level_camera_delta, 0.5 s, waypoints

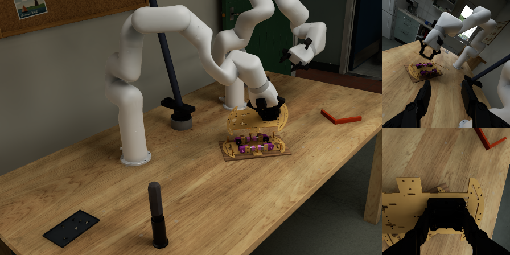R 271 657 1468, 34 87 37, 91 -21 -35, 57. L 409 556 1758, -68 9 -73, -67 -50 55, 56. Camera 815, -3 44 90, 100 6 0

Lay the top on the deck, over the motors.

R496518503468475515491 L500500500500500500500
